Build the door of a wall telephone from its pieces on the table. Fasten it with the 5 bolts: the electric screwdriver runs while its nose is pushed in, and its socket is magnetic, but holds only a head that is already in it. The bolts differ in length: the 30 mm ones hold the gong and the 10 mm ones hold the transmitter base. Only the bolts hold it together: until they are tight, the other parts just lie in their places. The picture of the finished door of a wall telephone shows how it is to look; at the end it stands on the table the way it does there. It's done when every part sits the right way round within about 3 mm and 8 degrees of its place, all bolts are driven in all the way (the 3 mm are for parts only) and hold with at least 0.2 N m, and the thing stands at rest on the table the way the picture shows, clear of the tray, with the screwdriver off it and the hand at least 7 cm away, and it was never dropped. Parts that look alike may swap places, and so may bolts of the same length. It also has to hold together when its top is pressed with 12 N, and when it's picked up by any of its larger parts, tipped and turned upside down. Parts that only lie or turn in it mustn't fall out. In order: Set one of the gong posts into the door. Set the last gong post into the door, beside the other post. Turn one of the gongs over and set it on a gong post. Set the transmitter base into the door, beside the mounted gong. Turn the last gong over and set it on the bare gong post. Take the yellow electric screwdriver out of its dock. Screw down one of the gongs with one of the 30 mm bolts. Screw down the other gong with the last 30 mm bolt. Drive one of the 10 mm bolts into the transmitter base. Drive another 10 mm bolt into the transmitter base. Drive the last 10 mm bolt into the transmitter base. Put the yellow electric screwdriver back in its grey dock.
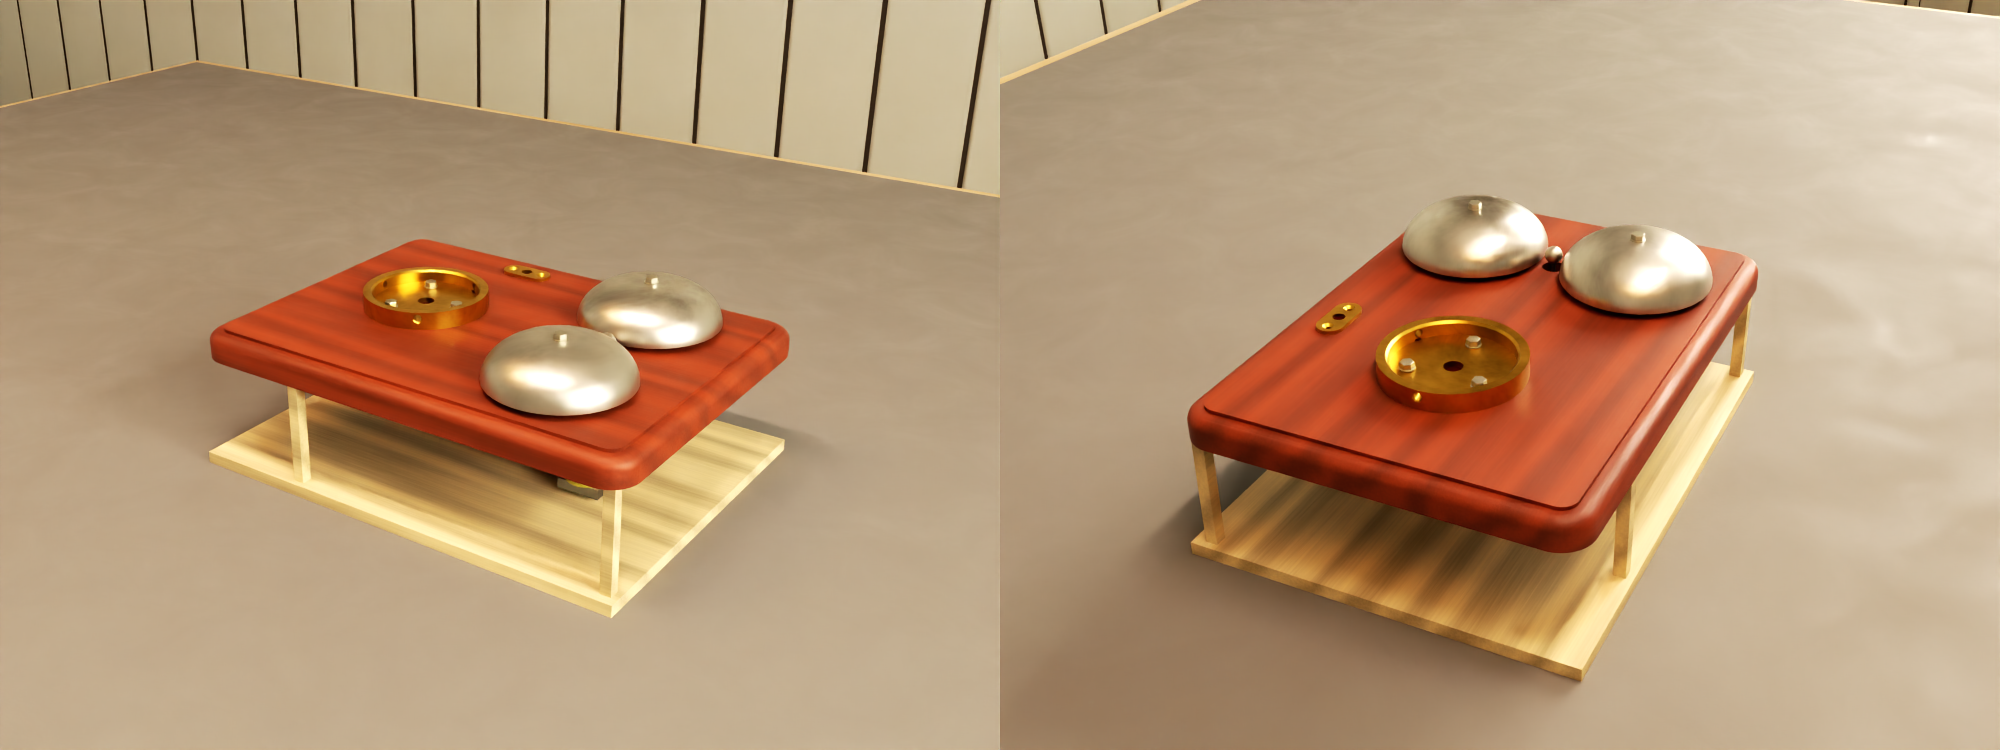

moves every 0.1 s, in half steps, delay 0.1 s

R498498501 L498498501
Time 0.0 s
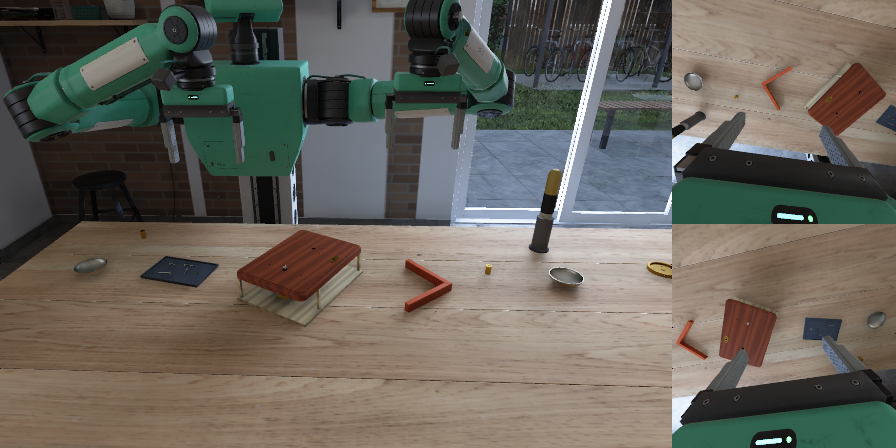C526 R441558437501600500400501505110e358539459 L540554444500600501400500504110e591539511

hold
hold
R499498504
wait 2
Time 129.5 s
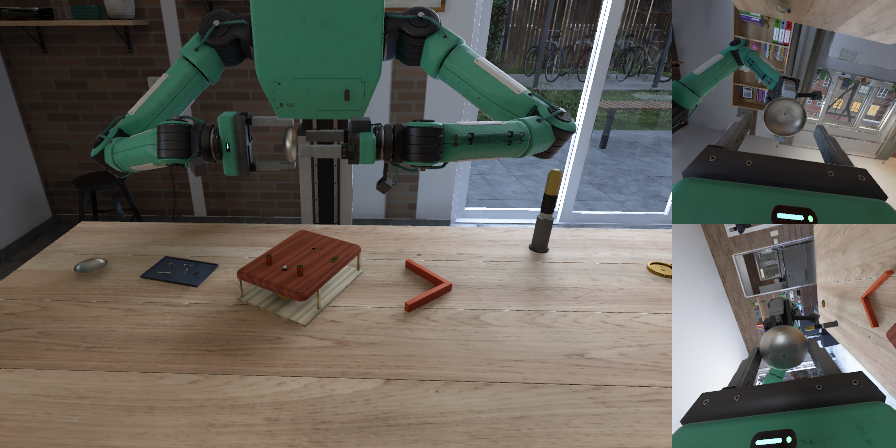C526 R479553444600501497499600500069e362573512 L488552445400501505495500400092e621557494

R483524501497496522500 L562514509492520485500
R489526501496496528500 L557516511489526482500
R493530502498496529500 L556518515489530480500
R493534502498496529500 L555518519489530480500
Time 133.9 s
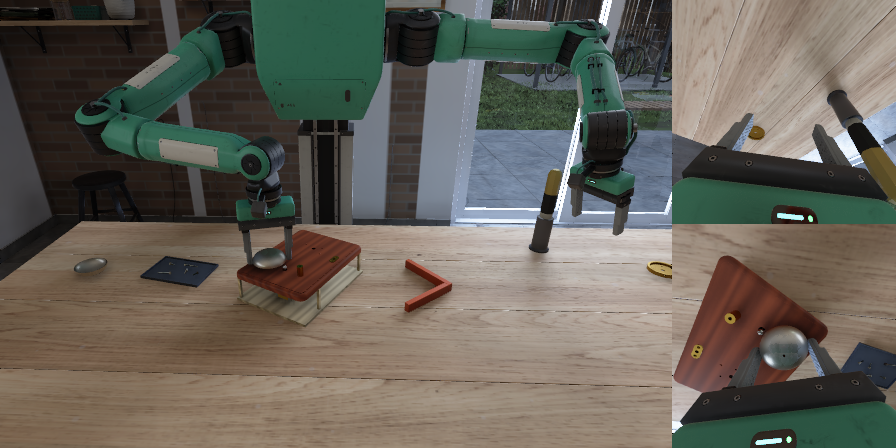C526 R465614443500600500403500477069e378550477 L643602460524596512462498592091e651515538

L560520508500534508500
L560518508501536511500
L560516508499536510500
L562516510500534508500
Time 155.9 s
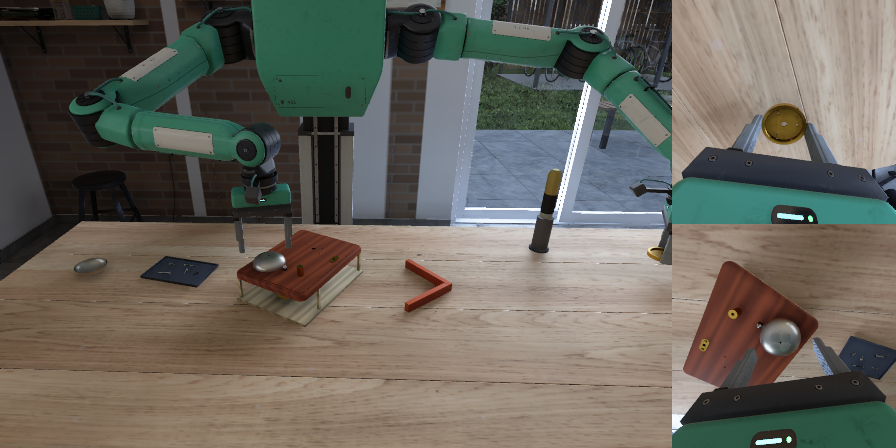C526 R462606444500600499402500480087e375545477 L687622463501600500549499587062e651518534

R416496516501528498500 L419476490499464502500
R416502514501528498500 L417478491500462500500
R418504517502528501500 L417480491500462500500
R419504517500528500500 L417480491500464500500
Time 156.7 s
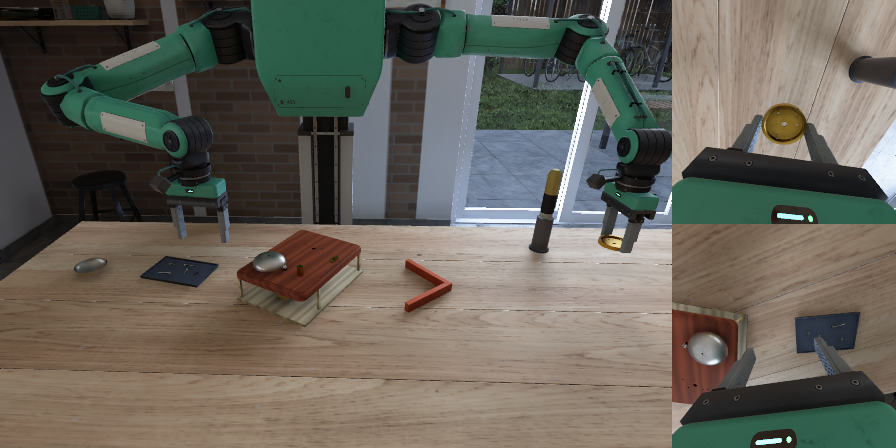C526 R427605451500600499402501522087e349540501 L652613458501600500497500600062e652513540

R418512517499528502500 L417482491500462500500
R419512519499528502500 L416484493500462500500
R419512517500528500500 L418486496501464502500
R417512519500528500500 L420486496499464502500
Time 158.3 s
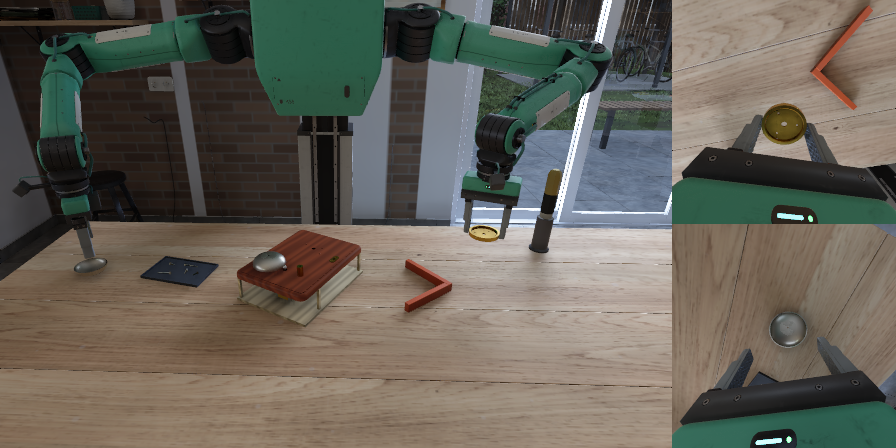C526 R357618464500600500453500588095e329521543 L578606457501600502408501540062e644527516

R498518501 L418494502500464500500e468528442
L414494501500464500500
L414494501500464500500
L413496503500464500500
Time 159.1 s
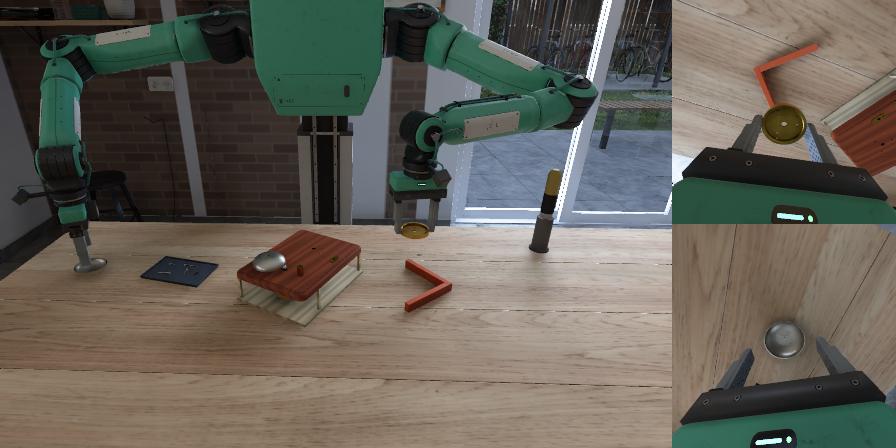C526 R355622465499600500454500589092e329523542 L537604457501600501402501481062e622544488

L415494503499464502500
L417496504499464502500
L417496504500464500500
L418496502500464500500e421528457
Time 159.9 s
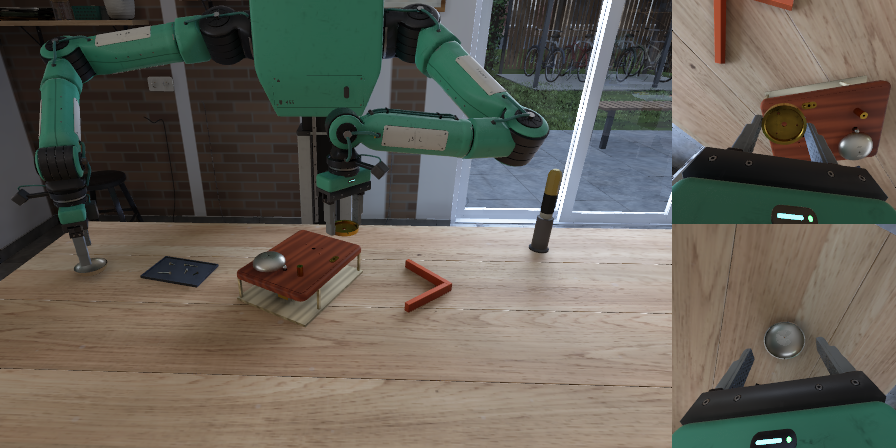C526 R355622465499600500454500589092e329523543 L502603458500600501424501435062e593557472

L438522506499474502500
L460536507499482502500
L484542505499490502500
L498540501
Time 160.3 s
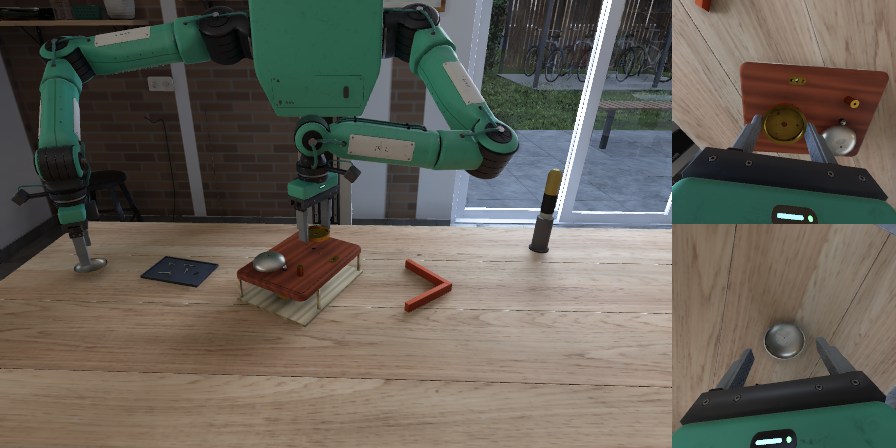C526 R355622465500600500454500589092e329523543 L487608459500600501439501420062e580563470

L501526502
hold
hold
hold
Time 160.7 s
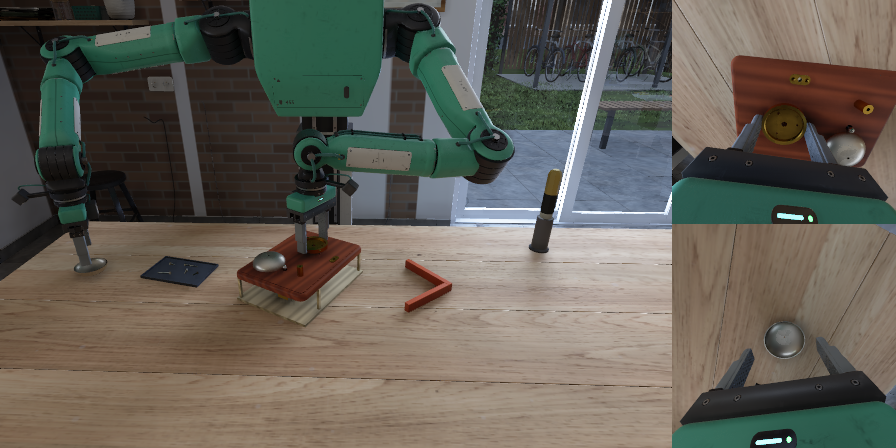C526 R355622465499600500454500589092e329523543 L487614459500600501440501420062e579566472

hold
L504498501
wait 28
L501498502
L500502506498500499500
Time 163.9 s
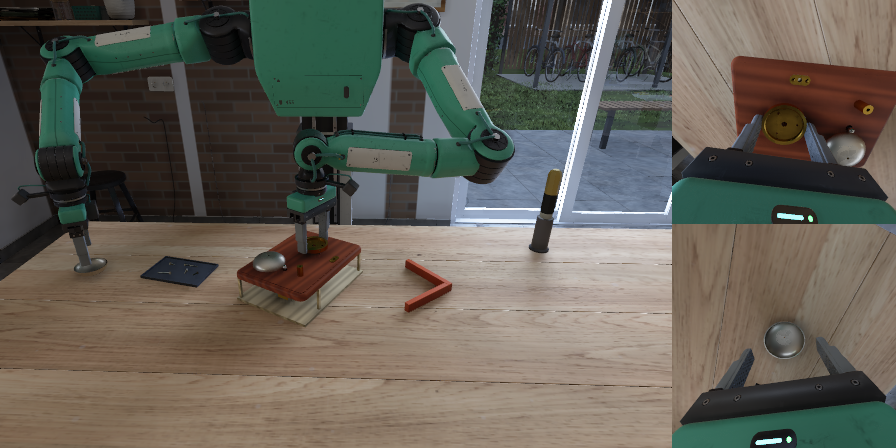C526 R355622465499600500454500589092e329523543 L487614459500600501440501420062e579566472

L500504508
L500504506498500499500
L501504504
L501502502
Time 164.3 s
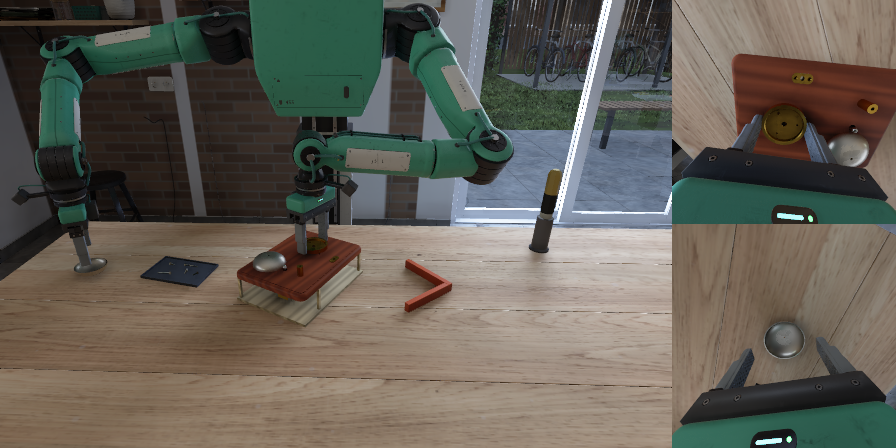C526 R355622465499600500454500589092e329523543 L487615460500600500441500420062e579567472

L501500502
L501500502
L503502503
hold
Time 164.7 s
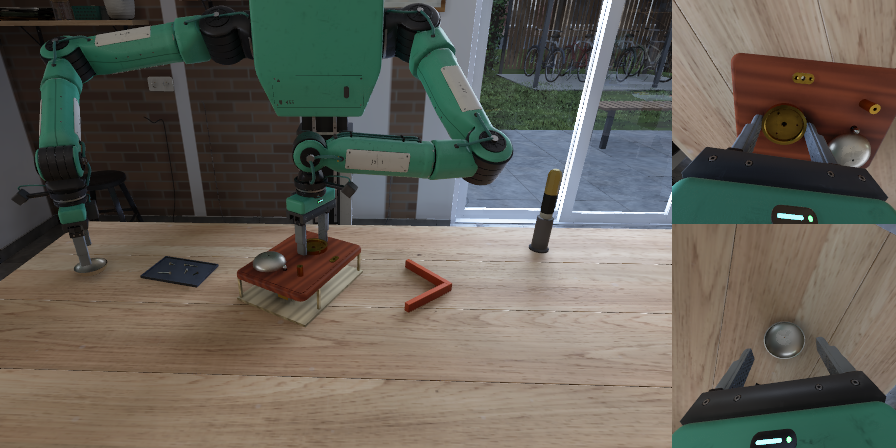C526 R355622465499600500454500589092e329523543 L487616460500600500440500420062e579567473

L501502502
L501504502
L501498502500500500500
hold
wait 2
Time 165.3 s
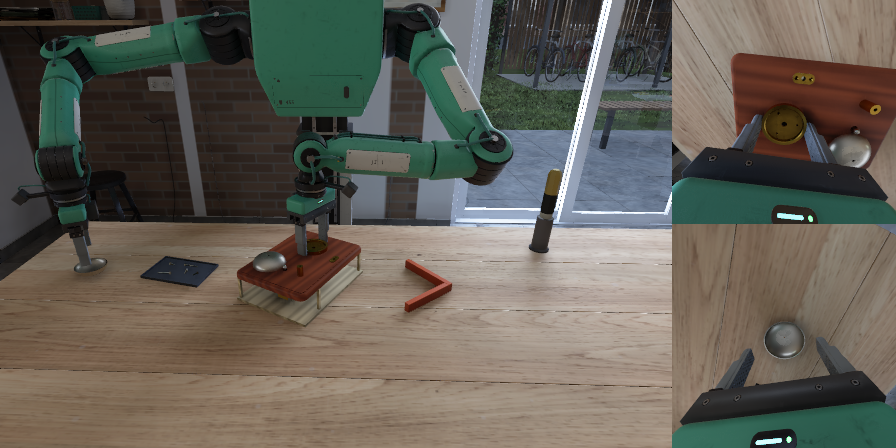C526 R355622465499600500454500589092e329523542 L487616460500600499441500420062e579567473

hold
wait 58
R501504502 L501498502500500500514
R503518503 L501498502500500500513
R505528504
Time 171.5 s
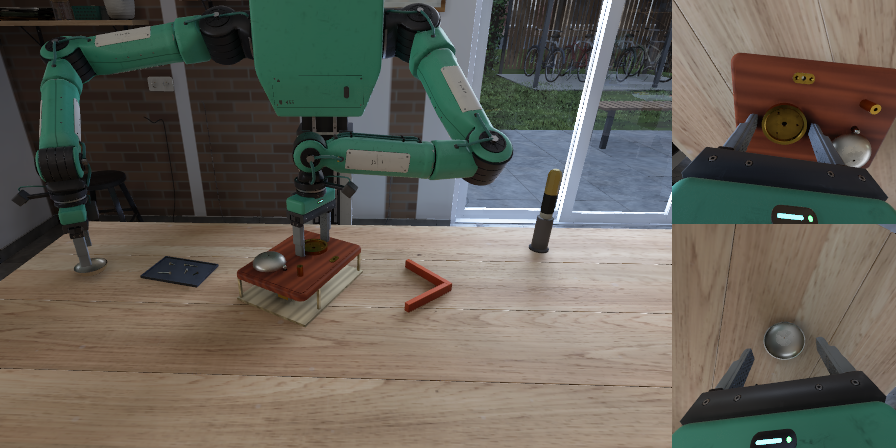C526 R355623465499600500454500589092e329523542 L487616460500600499441500420076e579567473

R503530503
R501526502
R503522503
R503514503
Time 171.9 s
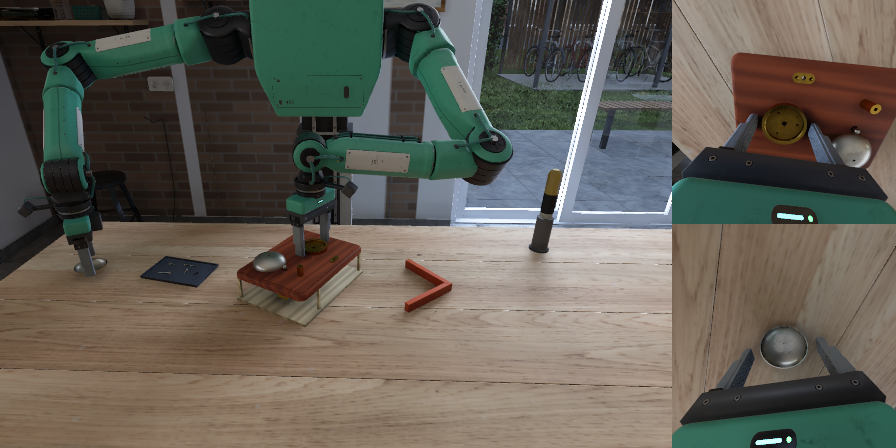C526 R355631465500600500454500589092e330526540 L487616460500600499441500420075e579567473

R501506502
hold
hold
R502496501500500500460
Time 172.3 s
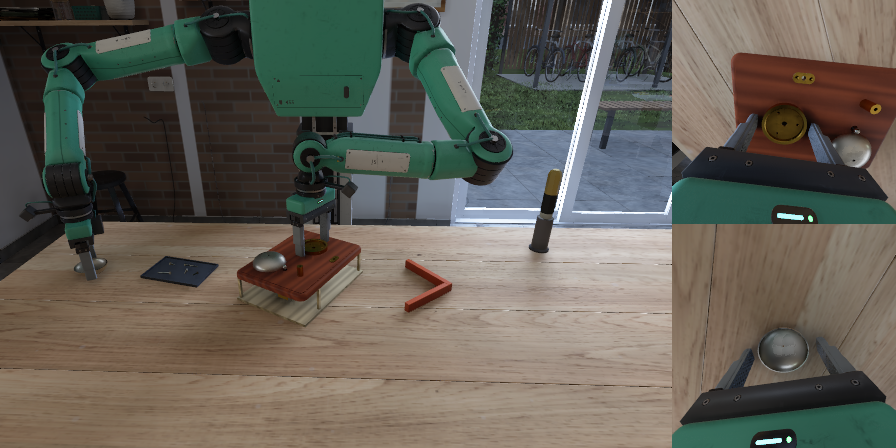C526 R355632466499600500454500589092e330527540 L487616460500600499441500420075e579567473

R502496501500500500460
R502498501500500500460
R501498502500500500460
R501498502500500500490
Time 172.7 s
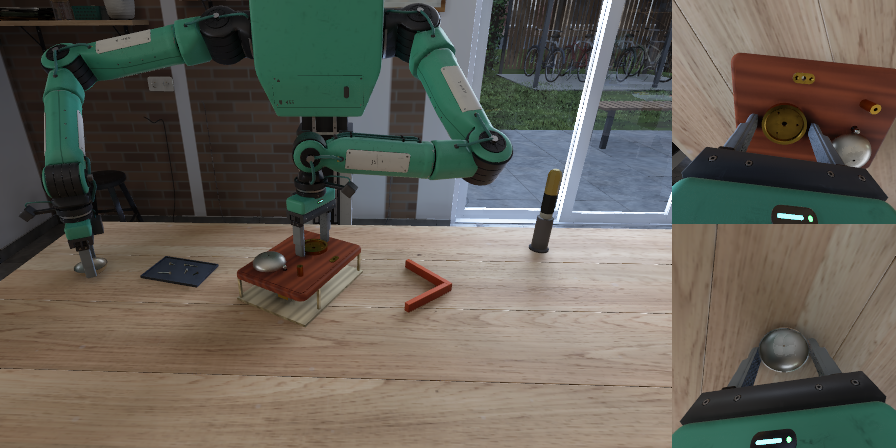C526 R355632465500600500454500589070e330527540 L487616460500600499441500420075e579567473

R501498502500500500490
R501498502500500500490
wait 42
R502490501 L501492502
R504470501 L504478501
R512448502 L504462501
R525434499502500492500 L504450501499500502500
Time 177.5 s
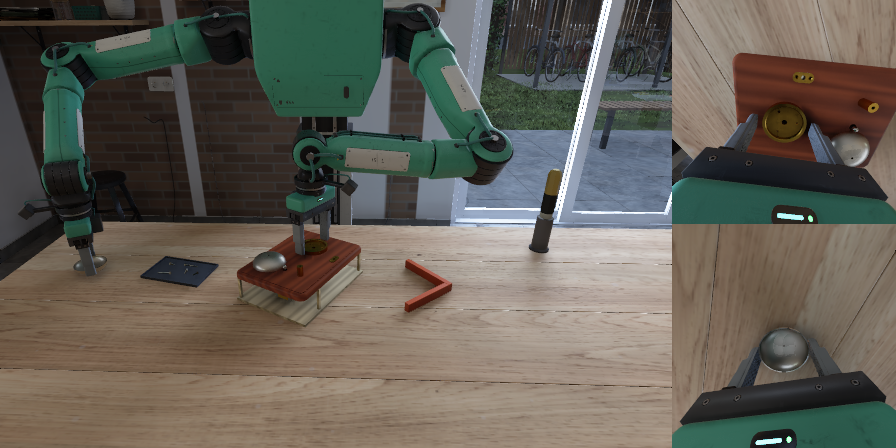C526 R356629465500600500454500589070e330526541 L487614460500600500441500420075e579566472

R545432497507500483500 L502446499496502505505
R562440494511502476500 L502450492490508514500
R574450491513502471500 L501456490486510519500
R583454490514502467500 L504458489485512521500
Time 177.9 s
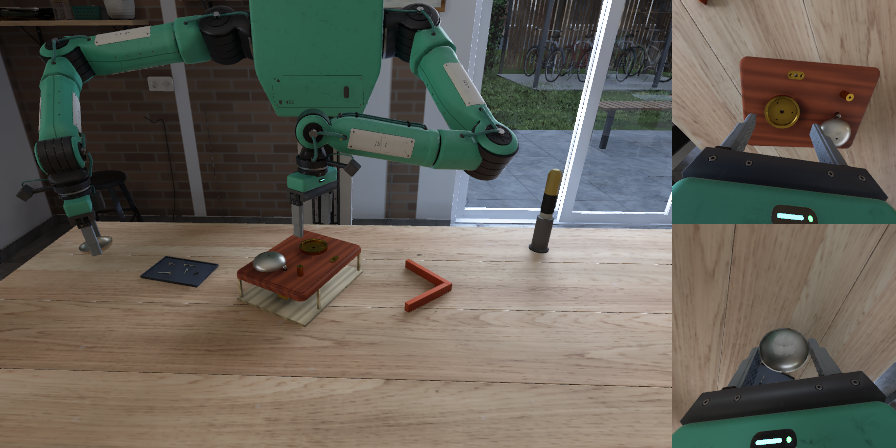C526 R364616464511599505455501589070e329523541 L487603459495600496439494421080e582563471

R585456490514502467500 L504458489485512523500e542482507
R583456490514502467500 L503458490483512522500
R583458490514504467500 L503458490483512522504
R584458492512504466500 L503458490485512523500
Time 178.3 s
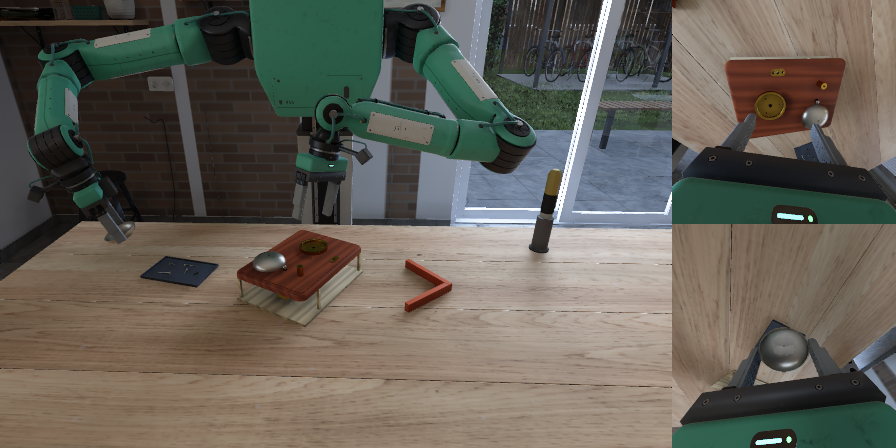C526 R382607462535592515457502590070e330526536 L487594457478596485434474429080e590560473

R586458493512502466500e512516466 L504458489485512523500
R586454491514502467500 L503458490485512523500
R587452489514502469500 L504458493485512523500
R583456490514502469500 L504458493483512522500
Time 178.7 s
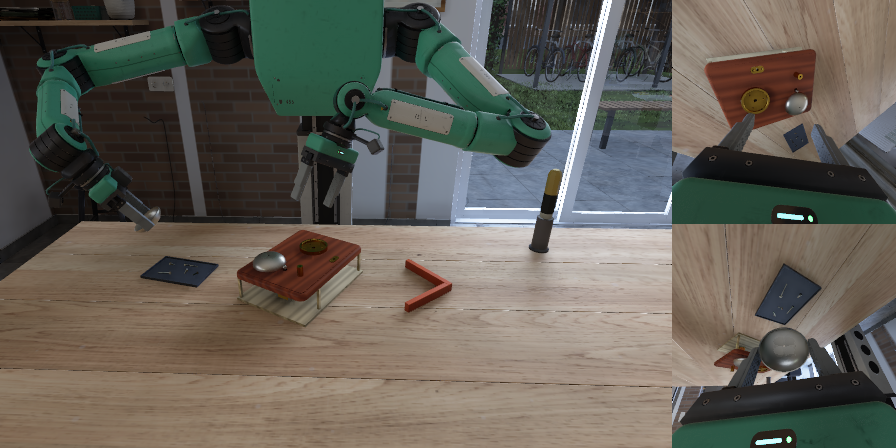C526 R401597459558579522459504591070e333530529 L487585454460589478434455439084e599558477

R581456489512502466500 L504456493483512522500
R581454487512502466500 L504456495485512521504
R583452488514502467500 L504454495485512523503
R583452488514502467500 L504454493485512523500
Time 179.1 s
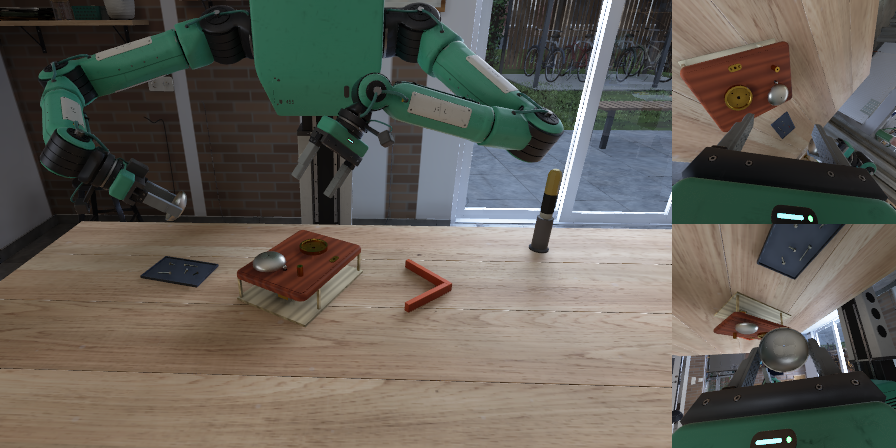C526 R421586455577556529462505592070e338538520 L488574452442576472439436453088e609556483

R583454488514504467500e526530464 L505452491485512523500
R581452489514504467500 L505452491485512523500e533486521
R581452489512502466500 L504454495485512523500
R579452489512502466500 L506454495483510522500
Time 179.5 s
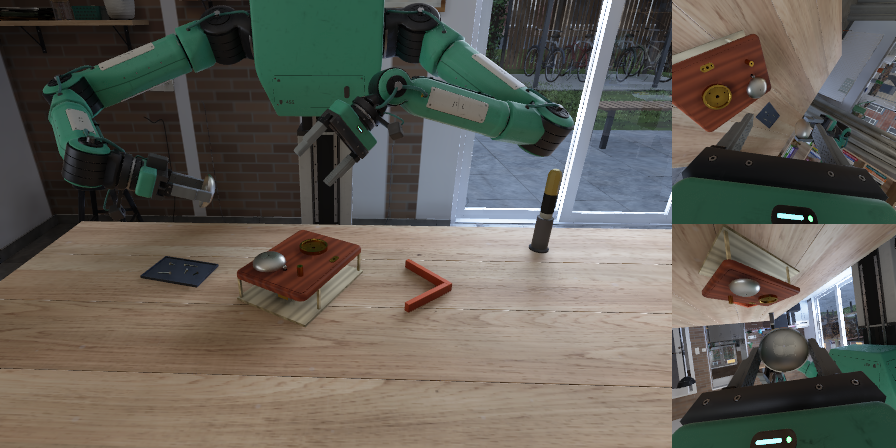C526 R437578453588535532465504593070e342543514 L488565450429564470446423465087e615555487

R579452489514504467500 L506454495483510522504
R578454490514504469500 L504454495485512523500
R580454491514502469500 L504454495485512521504
R579452489514502467500 L506458495485512521500
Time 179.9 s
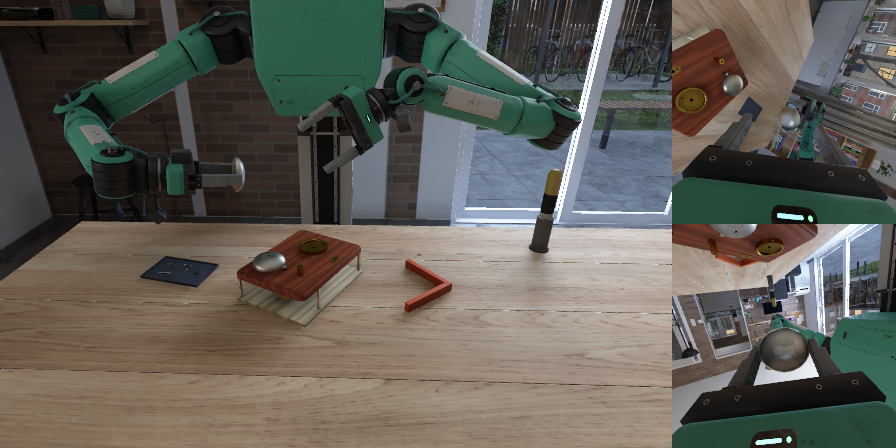C526 R454567450594509532467503594070e350552508 L489555448417547470458412479091e621553492

R577454486514504467500e556548469 L506466495488508517500
R577454486512504466500 L502482499493504508500
R572456489512502468500
R559462491512502474500
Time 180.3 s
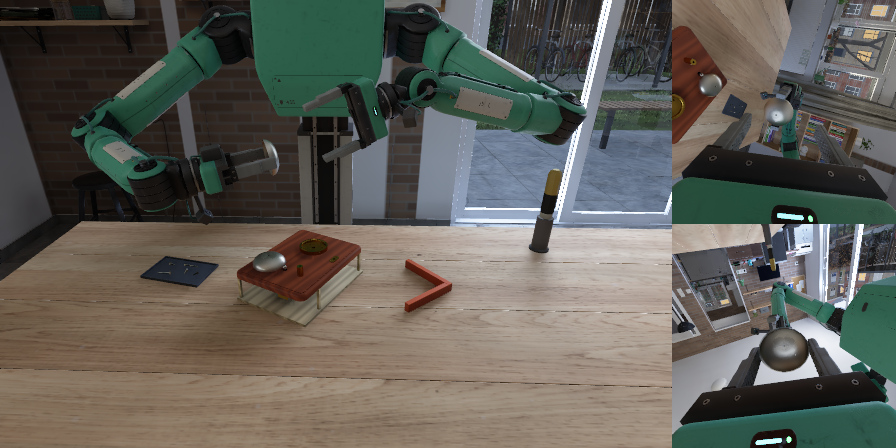C526 R474556446593478530469501595070e365566500 L490548447410535472467406489093e624551494

R541472496508502481500
R519484500503502490500
hold
hold
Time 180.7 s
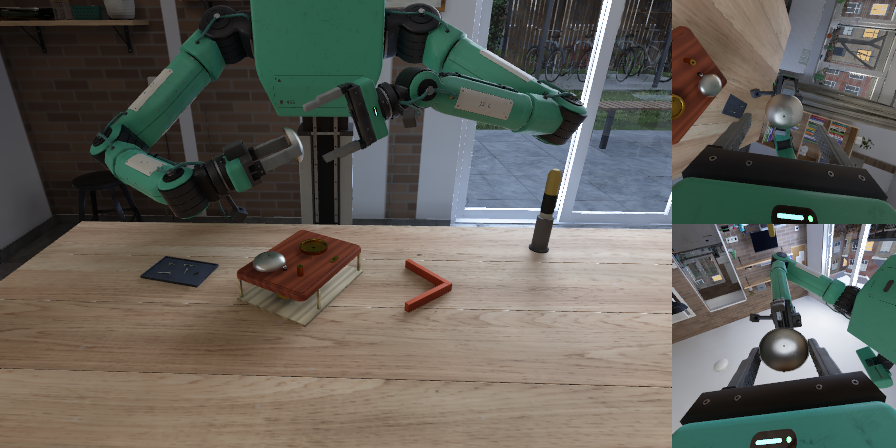C526 R481552444590466528470500595070e371570499 L490549447410535472467406489093e624551494

hold
hold
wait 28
L494500500
L476506495
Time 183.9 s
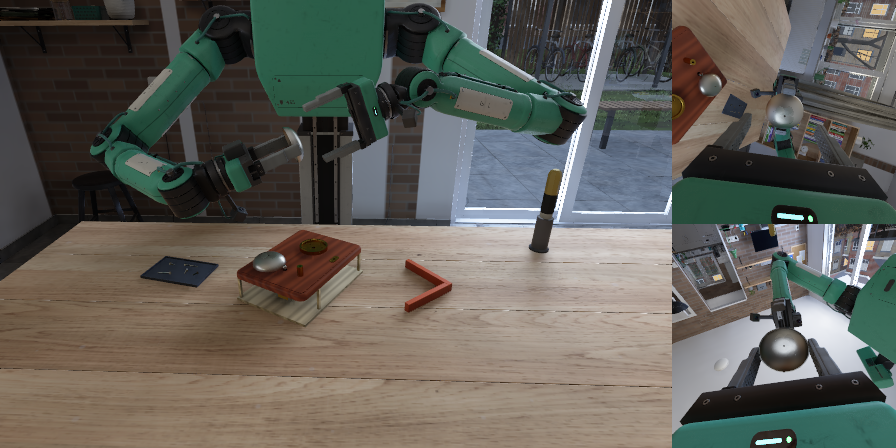C526 R481552444590466528470500596070e371570499 L490549447411535472467406489093e624551494

L463510491
L461512490e466516473
L467510490
L473508494
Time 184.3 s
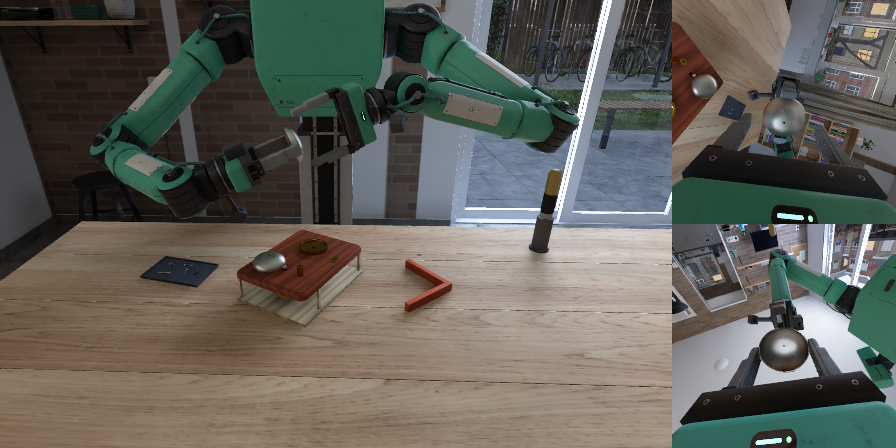C526 R481552444590466528470500596070e371570499 L483551445410535472467406489093e618555490

L478508495
L488504498
hold
R501498502
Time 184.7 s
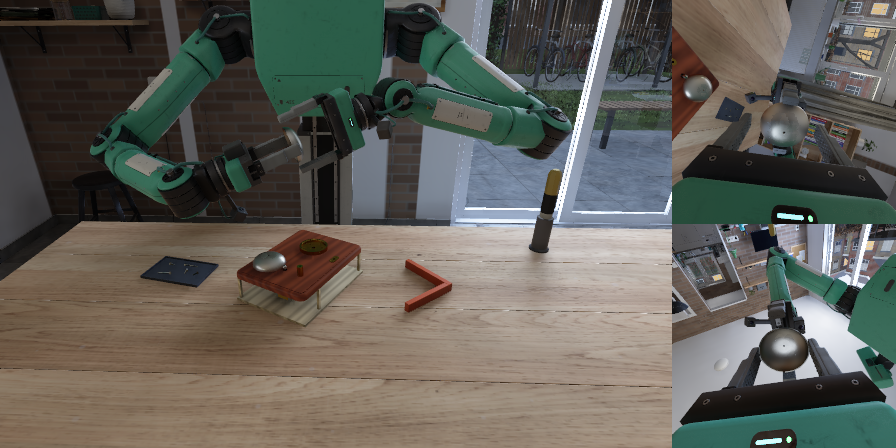C526 R481552444590466528470500596070e371570499 L478553443411535472467406489093e613557487

L499498502500500500460
L499498502500500500460
L499498502500500500460
L501498504500500500490
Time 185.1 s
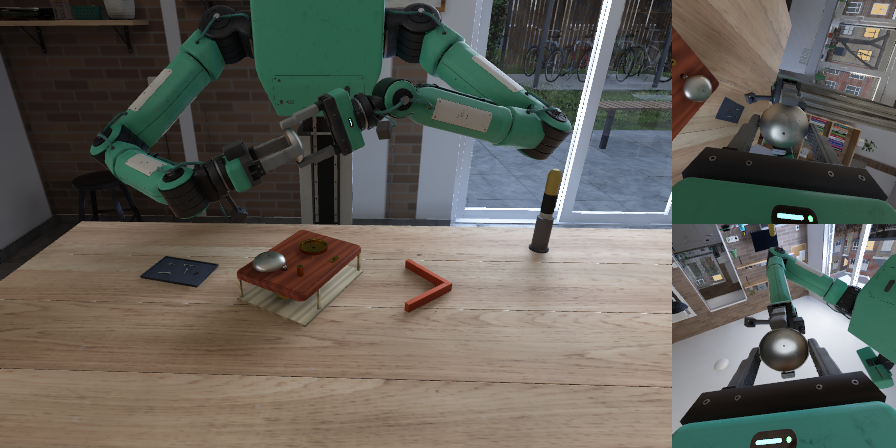C526 R481552444590466528470500596070e371570499 L478553443411535472467406489069e613557487

L501498504500500500490
L501498502500500500490
L499498502
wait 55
R499498502500500500523
hold
hold
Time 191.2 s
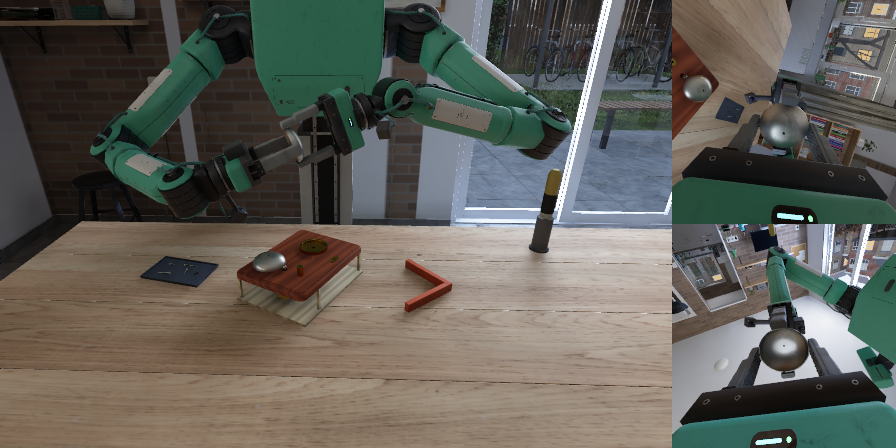C526 R481552444590466528470500596071e371570499 L478553443411535472467406489069e613557487

hold
R499500502 L501498502
R484506497 L510494507
R465514491 L522492511
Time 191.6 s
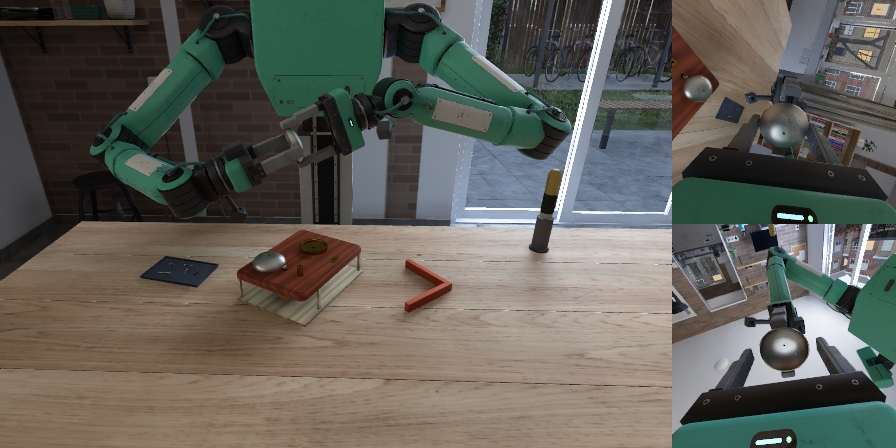C526 R481552444590466528470500595093e371570499 L479553443411535472467406489069e613557487

R452524492499500504503e479486508 L524500510502500494500
R447530494499502510492 L521510506504502487500
R446536498498504520500 L515524500506502479500
R455540505497504530485 L504534495508502475500
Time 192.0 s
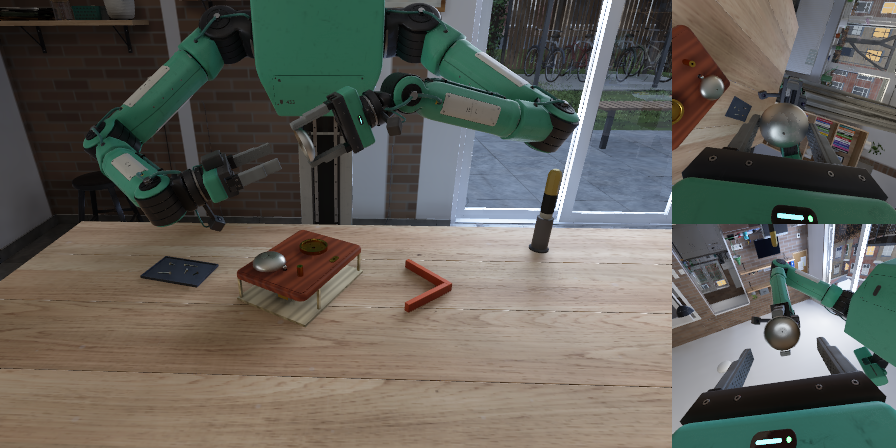C526 R470558442592472527472498596085e366567502 L484554444413541473461409487069e617554489

R461540511498504535500 L498540493506502473500
R462542516497506537494 L498544493506500473500
R461544517495506536500 L498544493508500473500
R459544517496504534494 L498542493508502473500
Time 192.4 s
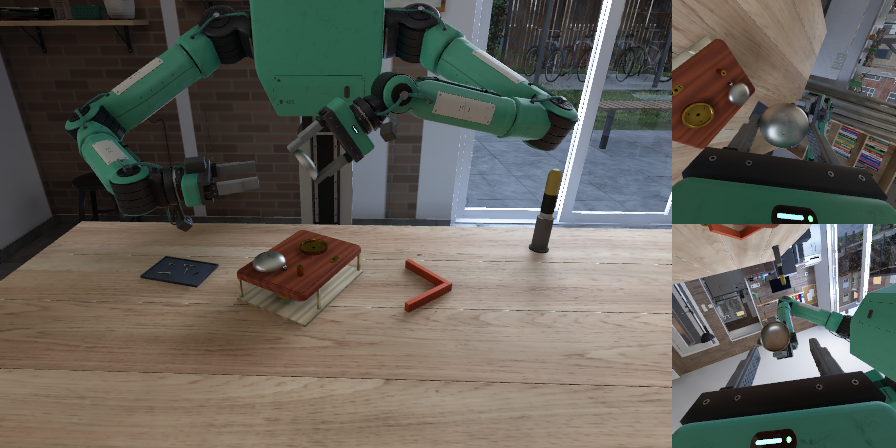C526 R461568444597497523477493597073e355559506 L484564442423560477443420483069e614551483

R458544514498504535500 L499540491508502473500
R458544514497506537494 L500540492508500473500
R458542514495506536500 L500540494508502473500e468486467
R458542514495504536494 L499540491506502473500
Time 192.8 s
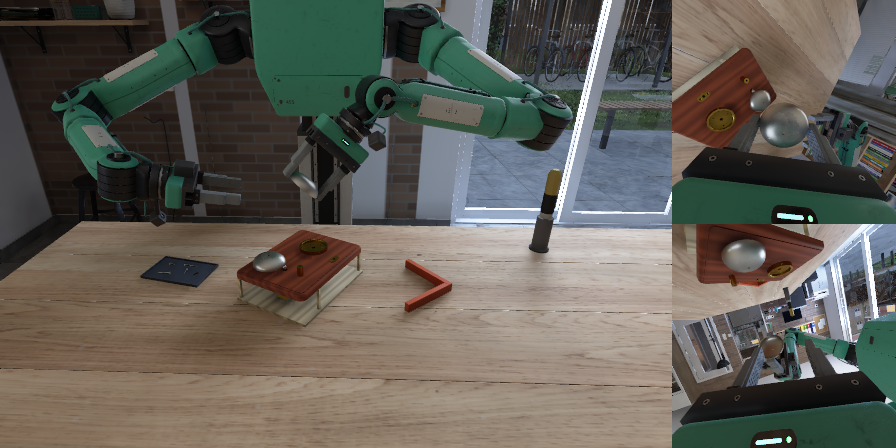C526 R450579448595527518484490598061e345548512 L483574440439577483426436479069e605548475

R459542512497506537500 L499540491506500475500
R458542514498506535494e478460510 L498538493508500475500
R457540516496504534500 L500538494508502473500
R456540514495504536494 L500538492506502473500
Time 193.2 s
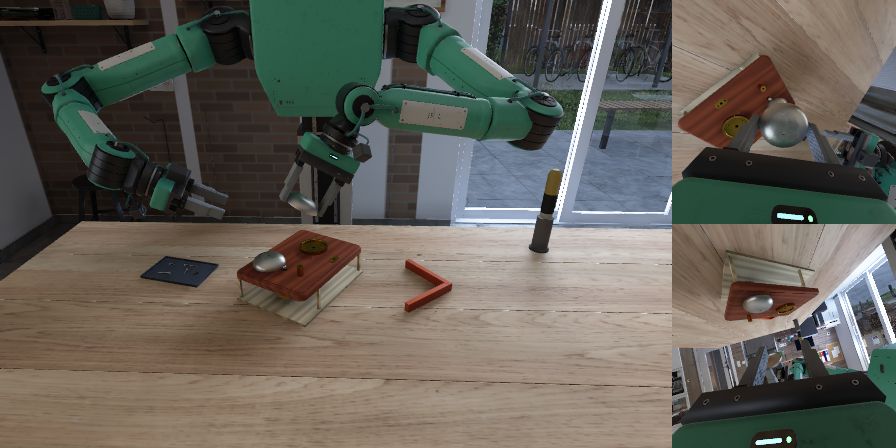C526 R442588450586548514490488599049e341541515 L483583438453587487416451477069e599547470

R456542514497506537500 L500540492506502473500
R455542516497506537494 L501540490508502473500
R455542516497506537500 L501540490508500473500e451488475
R454544513497506537495 L500538492508500475500
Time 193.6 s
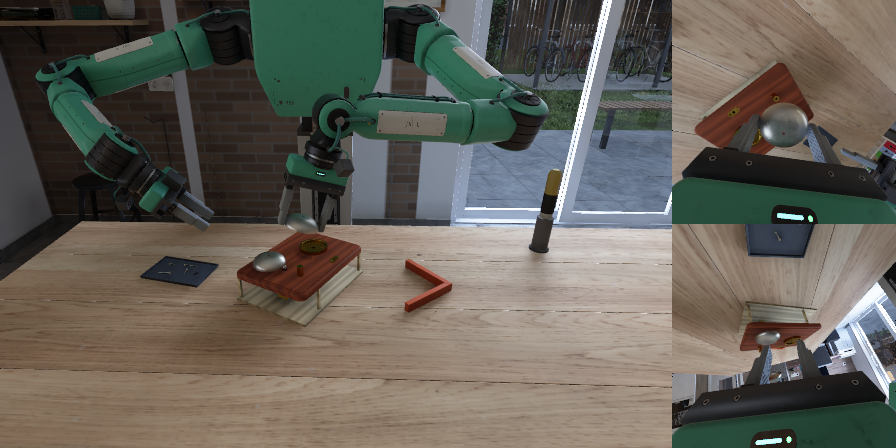C526 R432597453570570510498489599037e338535518 L482592436472596493407471476069e589546464

R454542513496504534500 L500536494506502475500
R452540515498504535494 L500536494506502473500
R450538514497506537500 L500536494508502475500
R452538515497506537494 L502538494506502479500
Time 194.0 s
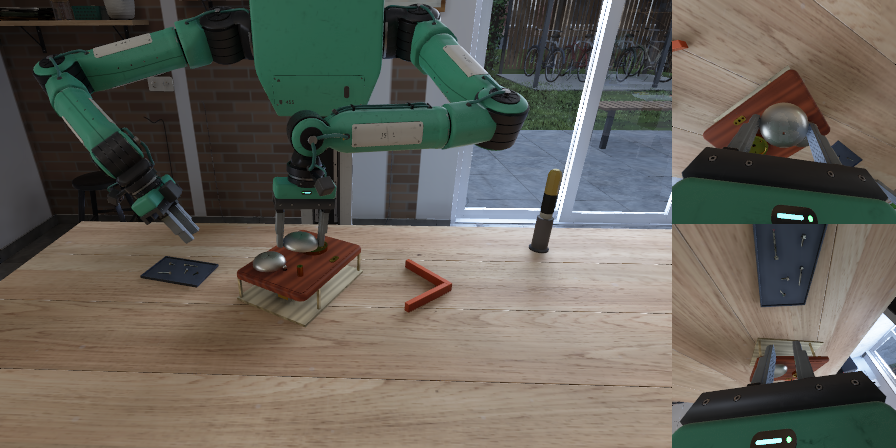C526 R419608456546588505505491599026e336531520 L482602433494600499403494476069e575544459

R454538515495506536500 L503540497502500486500
R453536517497506537494 L502542499
R454536515497506537500 L502538501500500500500
R454538515498504535496 L502532501
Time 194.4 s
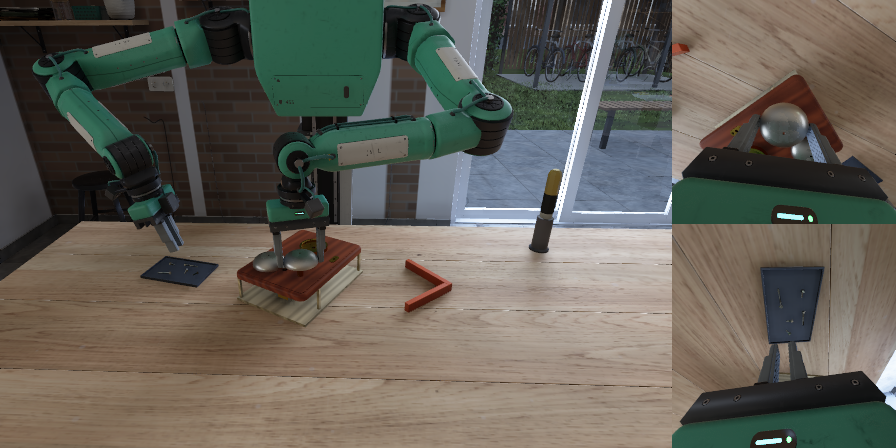C526 R410616459524597502511495599014e336531521 L482610432501600501403501476069e571546459

R459542512496504532500 L502518501500500500500
R464544510497504530500
R477542508498504520500 L501498502
R492538506
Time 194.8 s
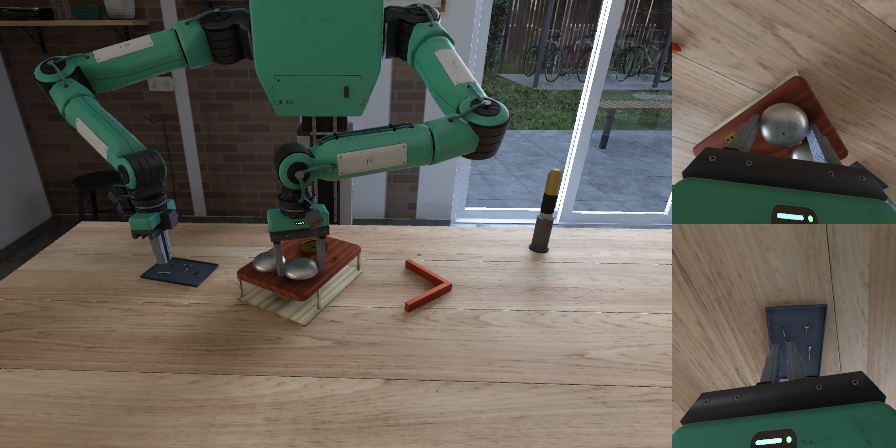C526 R401626461501600500515500599010e337533519 L482614432501600501403501476069e570549460

R501526504
hold
hold
hold
hold
